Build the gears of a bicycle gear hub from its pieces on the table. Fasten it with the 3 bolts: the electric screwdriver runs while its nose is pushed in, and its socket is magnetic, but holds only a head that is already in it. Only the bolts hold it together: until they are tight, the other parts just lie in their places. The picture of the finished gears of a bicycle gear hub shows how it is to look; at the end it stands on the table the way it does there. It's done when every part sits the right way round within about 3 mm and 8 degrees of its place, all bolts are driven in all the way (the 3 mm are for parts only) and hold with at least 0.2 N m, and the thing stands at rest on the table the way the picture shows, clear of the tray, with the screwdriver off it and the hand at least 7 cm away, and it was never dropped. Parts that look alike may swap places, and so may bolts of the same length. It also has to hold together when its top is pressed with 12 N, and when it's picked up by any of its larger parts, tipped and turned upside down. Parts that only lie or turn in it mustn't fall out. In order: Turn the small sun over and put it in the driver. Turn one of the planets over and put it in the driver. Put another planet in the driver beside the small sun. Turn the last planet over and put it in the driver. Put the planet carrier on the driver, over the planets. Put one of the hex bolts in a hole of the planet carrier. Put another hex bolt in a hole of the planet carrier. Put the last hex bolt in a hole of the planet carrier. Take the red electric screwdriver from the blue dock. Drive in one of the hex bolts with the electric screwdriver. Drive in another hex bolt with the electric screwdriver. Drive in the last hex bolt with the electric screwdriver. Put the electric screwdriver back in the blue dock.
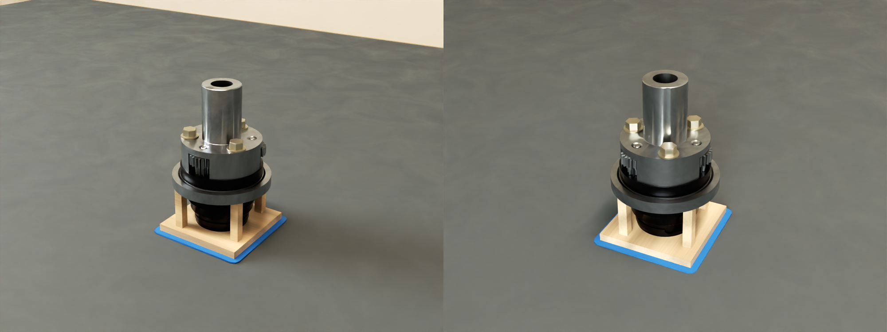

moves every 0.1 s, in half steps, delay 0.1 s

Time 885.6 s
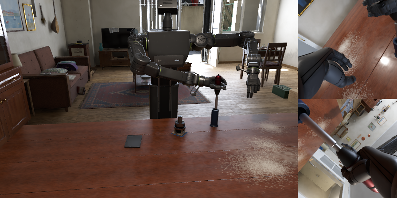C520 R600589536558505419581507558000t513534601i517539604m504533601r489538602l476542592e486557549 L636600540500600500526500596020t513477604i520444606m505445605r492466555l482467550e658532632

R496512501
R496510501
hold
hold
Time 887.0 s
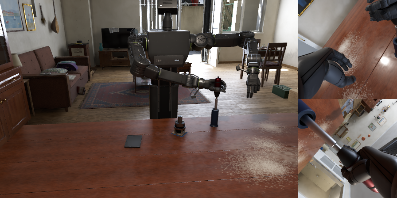C520 R600592536558505419581507558000t513534601i517539604m504533601r489538602l476542592e486560549 L635600540500600500526500596020t513477604i520444606m505445605r492466555l482467550e658532632

R496524503
R496534503
R496546503e504536513
R498552502
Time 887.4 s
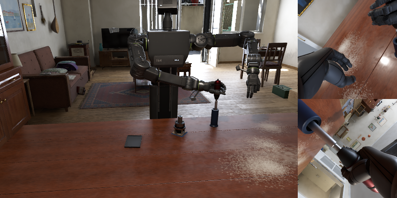C520 R600597536558505419581507558000t513534601i517539604m504533601r489538602l476542592e486565551 L635600540500600500526500596020t513477604i520444606m505445605r492466555l482467550e658532632

R498556502
R498554502
R496550503
R496544503500500502500
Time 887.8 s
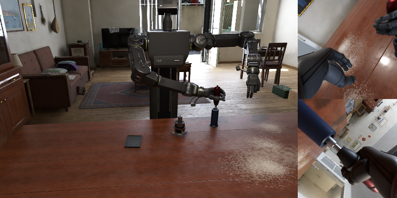C520 R600605536558505419581507558000t513534601i517539604m504533601r489538602l476542592e486570554 L636600540500600500526500596020t513477604i520444606m505445605r492466555l482467550e658533632

R496534503e506522513
R498526500
R498518502
R496514503
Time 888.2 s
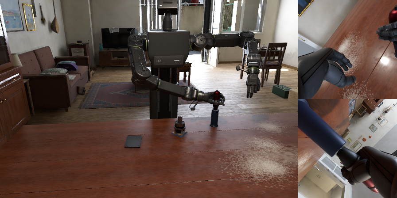C520 R600611536558505419581508558000t513534601i517539604m504533601r489538602l476542592e487575556 L635600540500600500526500596020t513477604i520444606m505445605r492466555l482467550e658533632

R496508503
hold
R496502501
hold
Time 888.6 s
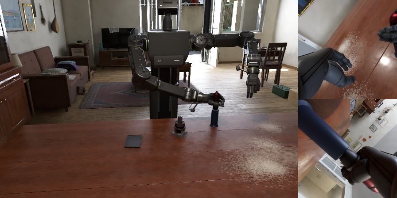C520 R600613536558505419581508558000t513534601i517539604m504533601r489538602l476542592e487577557 L635600540500600500526500596020t513477604i520444606m505445605r492466555l482467550e658533632

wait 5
Rt505521491i497476484
Rt502510496i498487493m500499499l500499500
Rt500499500i500500499m500501500l500501500
Ri500501500r500501500
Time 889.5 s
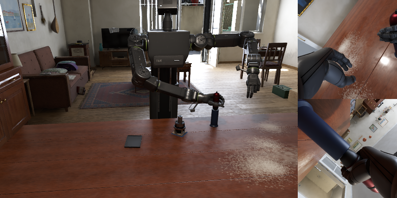C520 R600613536558506419581508558000t514534601i518540604m504533600r489538602l476542592e487577557 L635600540500600500526500596020t513477604i520444606m505445605r492466555l482467550e658533632

R498498502t499498500m500502500r500502500l500502500
Ri500501500m500503501r500503500l500502500
Rt499497500i500502499m500504501r500504500l500503500
Rt498487503i500514500m501516504r500511500l501513499
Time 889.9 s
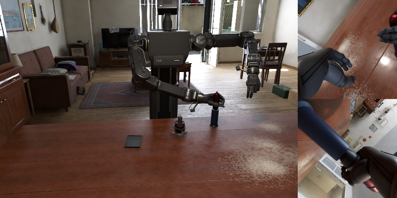C520 R600613536558506419581508558000t514533601i518543605m504534600r489540602l476545592e487577557 L635600540500600500526500596020t513477604i520444606m505445605r492466555l482467550e658533632

Rt498476503i501522500m501525505r499518501l502526498
Rt498468502i499522501m500524504r500521501l501523499
Rt500477501i499520501m499521502r500520500l500520499
Ri499514500m499519500r500519499l499511499
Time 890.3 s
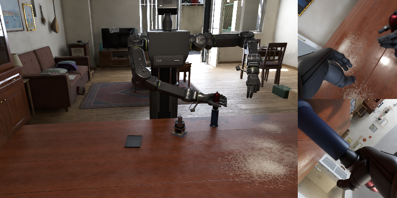C520 R600613536558506419581508558044t512506604i518565605m505560605r489561603l477569591e487577557 L635600540500600500526500596020t513477604i520444606m505445605r492466555l482467550e658533632

Rt500498500m499514500l500506499
Rt500502500i500504500
Rt500503500
Rr501501500
hold
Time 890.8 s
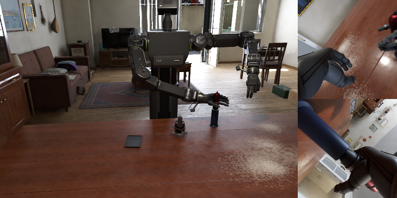C520 R600613536558506419581508558063t512501604i517577606m504576606r489577602l477578591e487577557 L635600540500600500526500596020t513477604i520444606m505445605r492466555l482467550e658533632

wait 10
R497498505
R495498507
R489498516
R482496525
R471496542e477498496
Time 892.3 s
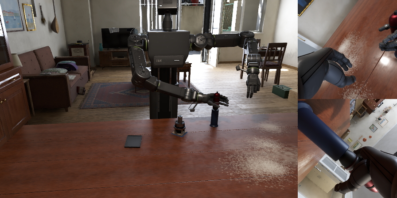C520 R599613537558506419581508558062t512502604i517577606m504576606r490577602l477578591e487577557 L635600540500600500526500596020t513477604i520444606m505445605r492466555l482467550e658533632

R458496554500500498500
R448496566
R444494576e459502499
R441492583
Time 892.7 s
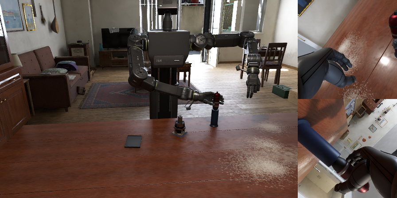C520 R594613544558506419581507558062t512502604i517577606m504576606r490577602l477578591e481577557 L635600540500600500526500596020t513477604i520444606m505445605r492466555l482467550e658533632

R440492587
R441492585
R444492578e455528520
R454492565
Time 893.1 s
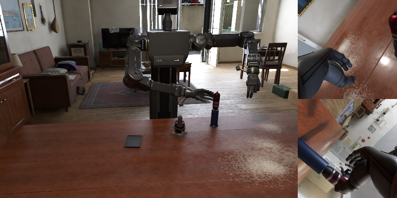C520 R584612557558506419581507558062t512502604i517577606m504576606r490577602l477578591e474578557 L635600540500600500526500596020t513477604i520444606m505445605r492466555l482467550e658533632

R466494548
R479498530
hold
hold
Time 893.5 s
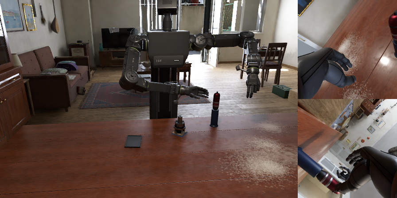C520 R578611566558506419581507558062t512502604i517577606m504576606r490577602l477578591e469582560 L635600540500600500526500596020t513477604i520444606m505445605r492466555l482467550e658533632

hold
hold
hold
hold
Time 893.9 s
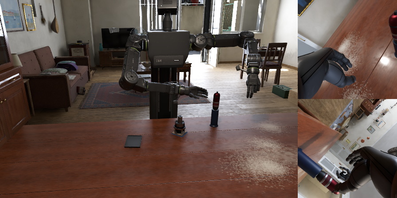C520 R578611567558505419581507558062t512502604i517577606m504576606r490577602l477578591e469582560 L635600540500600500526500596020t513477604i520444606m505445605r492466555l482467550e658533632

R498498502
hold
hold
hold
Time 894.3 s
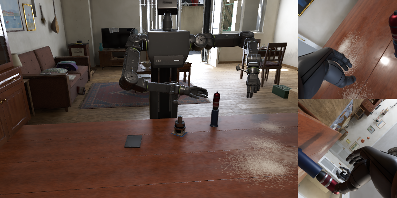C520 R578611567558505419581507558062t512502604i517577606m504576606r490577602l477578591e469582560 L635600540500600500526500596020t513477604i520444606m505445605r492466555l482467550e658533632

done
